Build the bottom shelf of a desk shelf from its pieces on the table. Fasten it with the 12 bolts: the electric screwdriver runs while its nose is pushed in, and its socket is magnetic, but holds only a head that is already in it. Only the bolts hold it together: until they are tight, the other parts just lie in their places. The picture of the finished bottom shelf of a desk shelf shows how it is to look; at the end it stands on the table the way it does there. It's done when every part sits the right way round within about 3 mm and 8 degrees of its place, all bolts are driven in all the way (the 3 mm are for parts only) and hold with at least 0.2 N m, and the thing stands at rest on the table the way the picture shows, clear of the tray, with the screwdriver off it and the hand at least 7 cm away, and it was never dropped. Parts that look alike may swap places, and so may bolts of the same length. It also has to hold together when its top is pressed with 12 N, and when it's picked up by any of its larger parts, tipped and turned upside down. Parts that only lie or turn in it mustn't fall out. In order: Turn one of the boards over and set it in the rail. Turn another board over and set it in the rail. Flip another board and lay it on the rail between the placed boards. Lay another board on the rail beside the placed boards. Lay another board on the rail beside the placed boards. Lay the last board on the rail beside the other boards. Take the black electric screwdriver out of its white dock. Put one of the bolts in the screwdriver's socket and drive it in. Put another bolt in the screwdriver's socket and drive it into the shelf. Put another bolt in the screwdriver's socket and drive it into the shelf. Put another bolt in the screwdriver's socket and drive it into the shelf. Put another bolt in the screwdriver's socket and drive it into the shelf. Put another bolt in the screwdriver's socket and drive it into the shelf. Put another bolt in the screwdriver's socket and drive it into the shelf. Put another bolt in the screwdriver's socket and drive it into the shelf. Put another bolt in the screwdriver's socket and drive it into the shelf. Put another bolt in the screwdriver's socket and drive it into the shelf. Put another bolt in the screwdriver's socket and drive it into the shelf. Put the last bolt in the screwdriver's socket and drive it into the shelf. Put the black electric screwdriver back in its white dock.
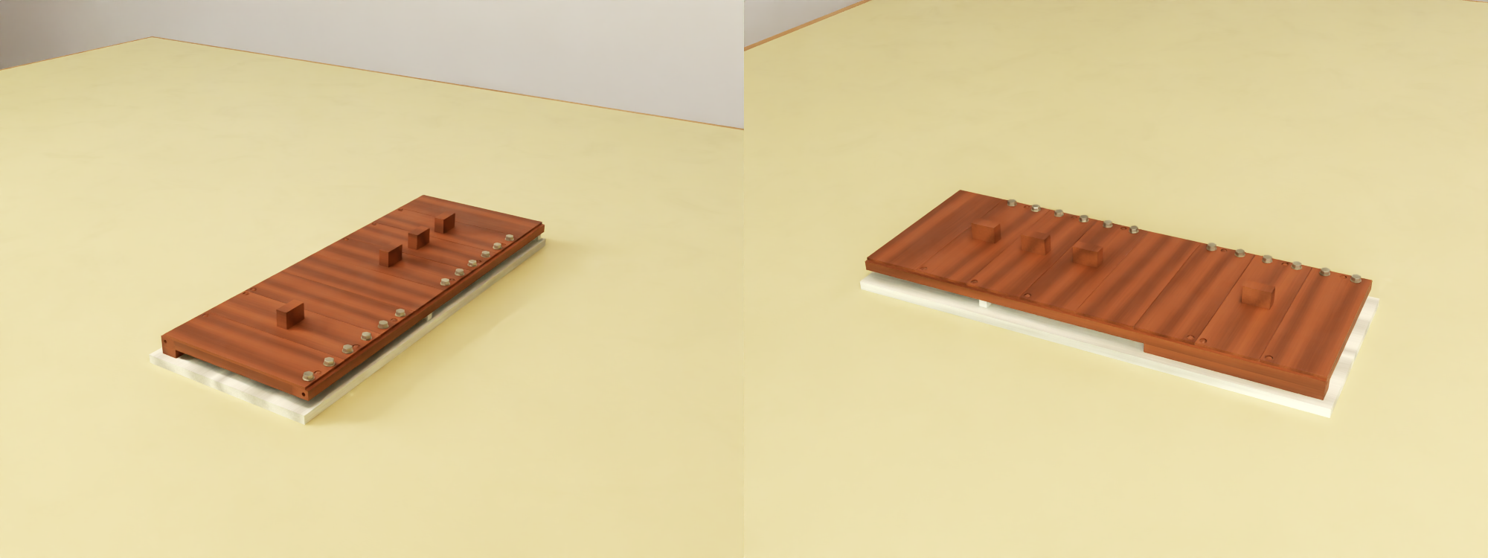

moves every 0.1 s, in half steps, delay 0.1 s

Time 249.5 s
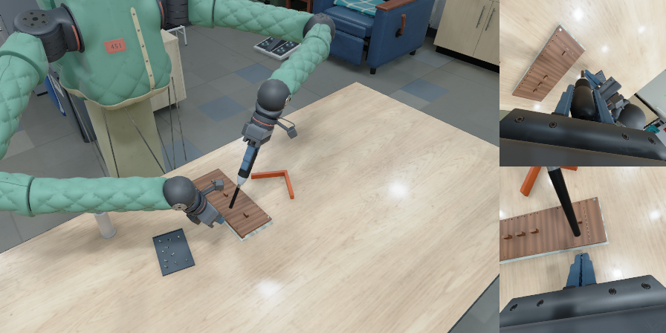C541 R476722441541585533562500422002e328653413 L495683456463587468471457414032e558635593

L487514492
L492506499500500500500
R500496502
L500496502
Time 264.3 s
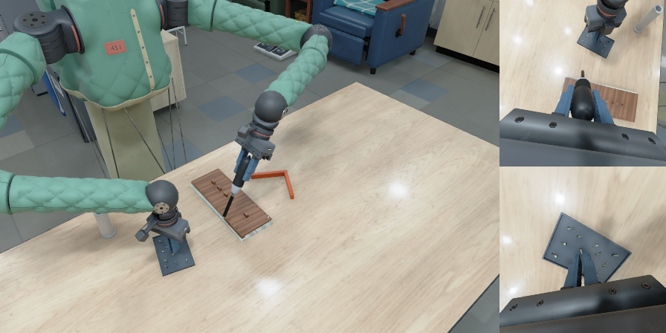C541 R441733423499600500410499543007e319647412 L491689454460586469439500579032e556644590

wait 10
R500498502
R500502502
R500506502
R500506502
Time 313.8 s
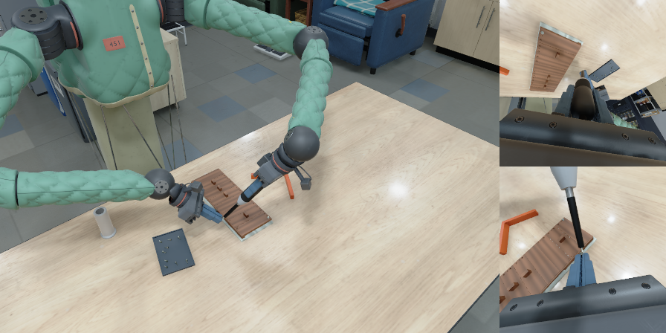C541 R475722442574567499497501400002e317648413 L499691439441580506449468420032e548634562

L491504507432596510500
L491504507434594508500
L489506506434594508500
L489506506432596510500e484538485
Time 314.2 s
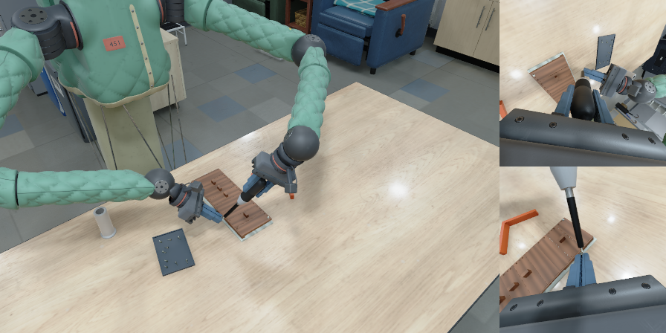C541 R475722442574567499497501400002e317648413 L498691439441580506420441504032e547641563

L491506507434594510500
L493506507436592508500
L491506505459562506500
hold
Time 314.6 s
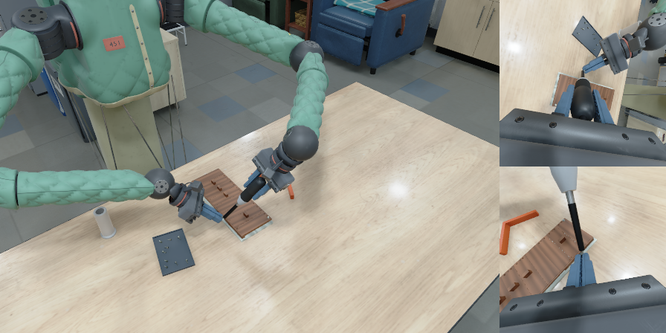C541 R475722442575567498497501400002e317648413 L498691440442581507449457574032e545647563

L495498503497506504500
hold
L495500505
hold
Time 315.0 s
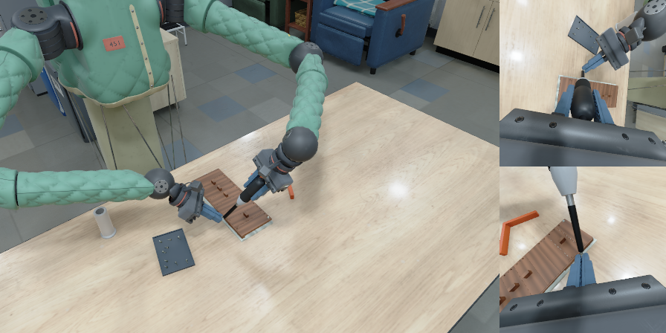C541 R475722442575567498497501400001e317648414 L498691440441581507453459578032e545648563

hold
hold
hold
hold
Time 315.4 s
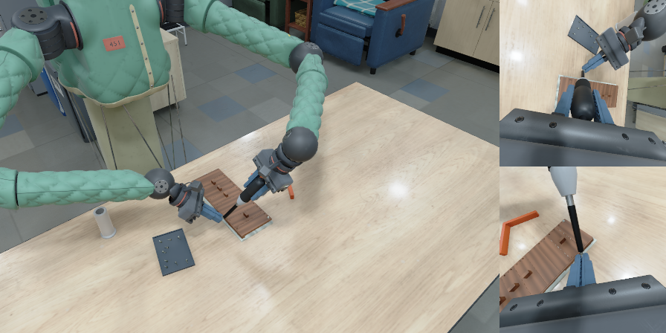C541 R475722442575567498497501400001e317648414 L498691440441581507453459578032e545648563

hold
hold
hold
hold
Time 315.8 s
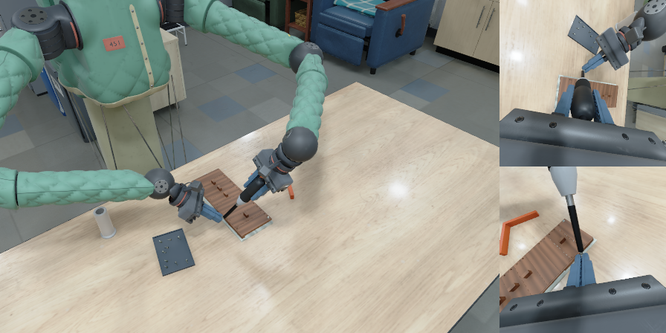C541 R475722442575567498497501400001e317648414 L498691440441581507453459578032e545648563

hold
hold
hold
hold
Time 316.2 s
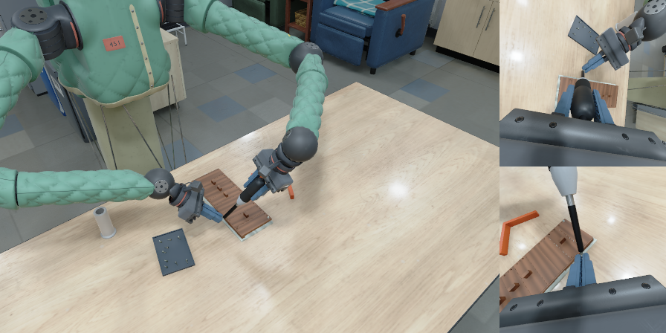C541 R475722442575567498497501400002e317648414 L498691440441581507453459578032e545648563

hold
hold
hold
hold
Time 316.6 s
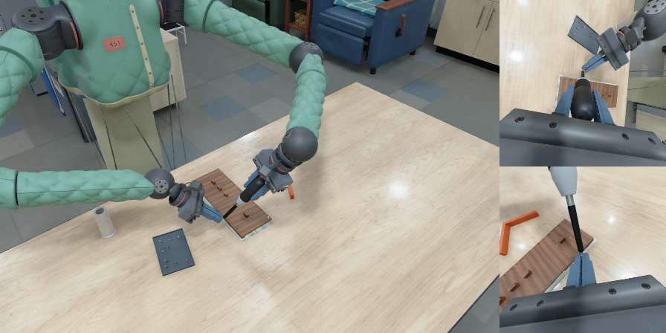C541 R475722442574567498497501400002e317648414 L498691440441581507453459578032e545648563

hold
hold
hold
hold
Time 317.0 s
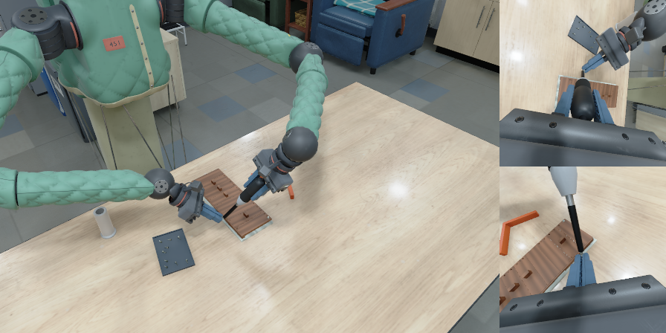C541 R475722442575567498497501400002e317648414 L498691440441581507453459578032e545648563

hold
hold
hold
hold
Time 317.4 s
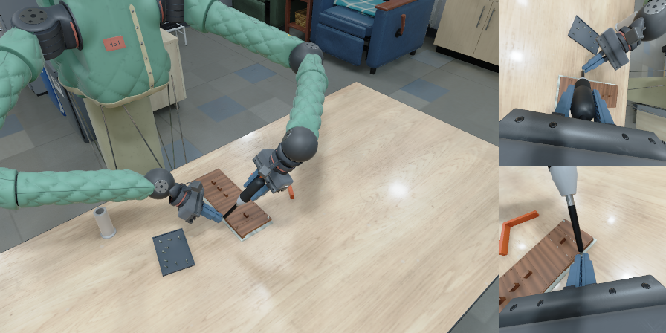C541 R475722442575567498497501400002e317648414 L498691440441581507453459578032e545648563

hold
hold
hold
hold
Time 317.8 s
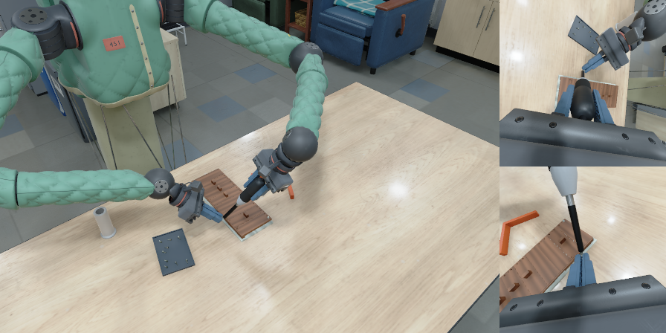C541 R475722442575567498497501400002e317648414 L498691440441581507453459578032e545648563

hold
hold
hold
hold
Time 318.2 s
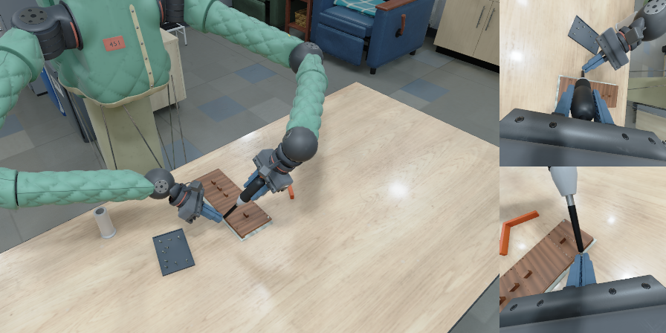C541 R475722442574567498497501400002e317648414 L498691440441581507453459578032e545648563

hold
hold
hold
hold
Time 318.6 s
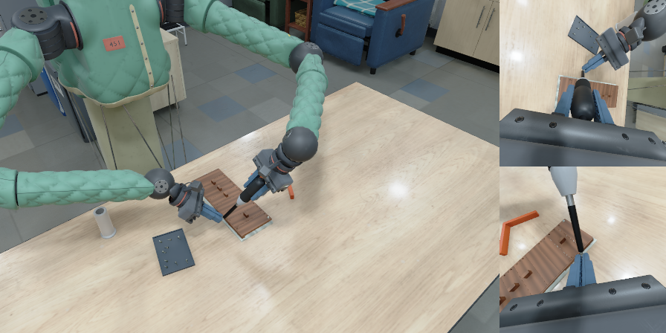C541 R475722442575567498497501400002e317648414 L498691440441581507453459578032e545648563

hold
hold
hold
hold
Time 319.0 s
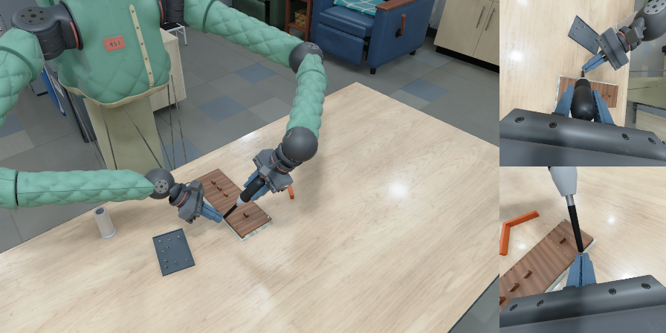C541 R475722442575567498497501400002e317648414 L498691440441581507453459578032e545648563

hold
L499492504
L510478502
L520464501
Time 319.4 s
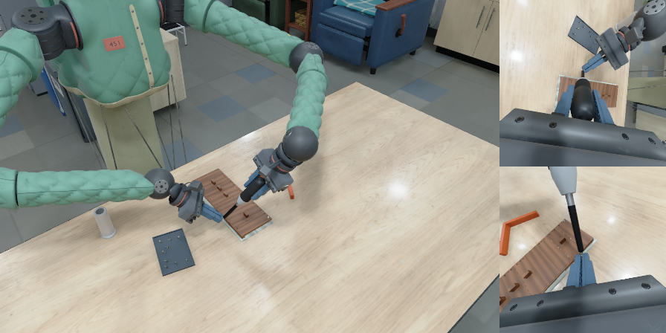C541 R475722442575567498497501400002e317648414 L498691440441581507453459578032e545648563

L526454500
L528456500
L524464500
L516472500
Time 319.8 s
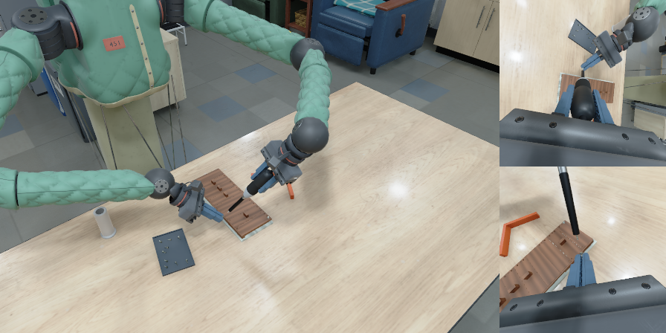C541 R476721442575566498497501400002e317648414 L503683439441580508454458578032e546644562

L508484501
hold
hold
hold
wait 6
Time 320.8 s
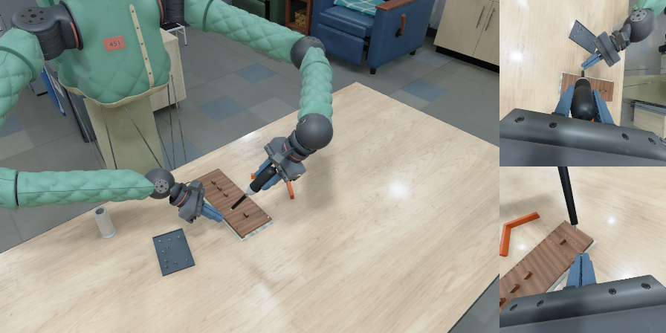C541 R476721442575566498497501400002e317648414 L505681439441580508454458578032e546643562

hold
hold
hold
hold
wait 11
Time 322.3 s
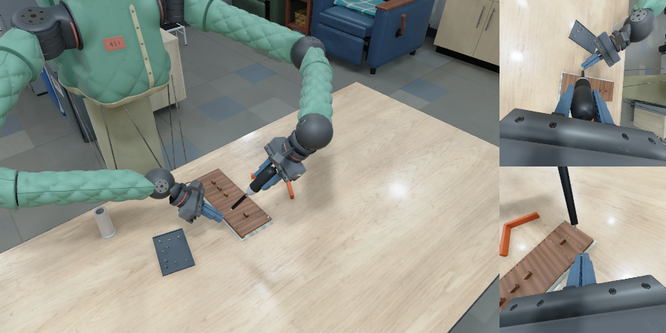C541 R476721442575566498497501400002e317648414 L505681439441580508454458578032e546643562

hold
hold
hold
hold
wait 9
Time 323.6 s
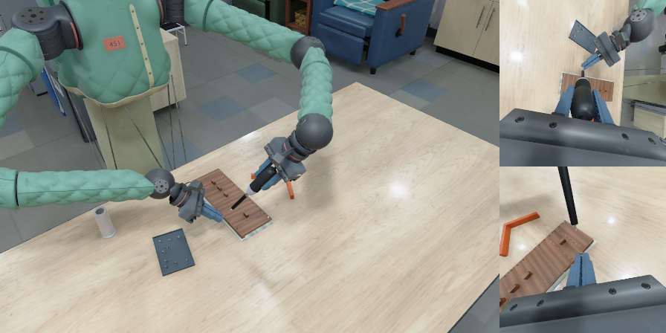C541 R476721442575566498497501400002e317648414 L505681439441580508454458578032e546643562

hold
hold
hold
hold
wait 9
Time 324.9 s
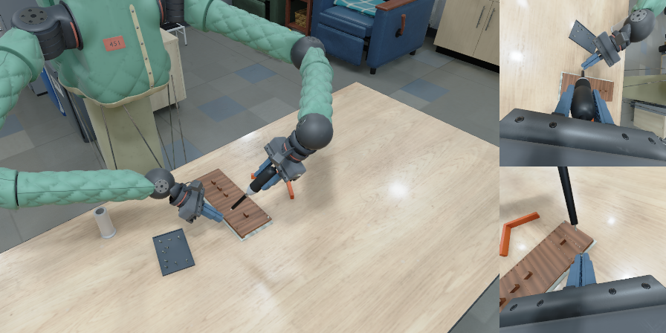C541 R476721442575566498497501400002e317648414 L505681439441580508454458578032e546643562

hold
hold
hold
hold
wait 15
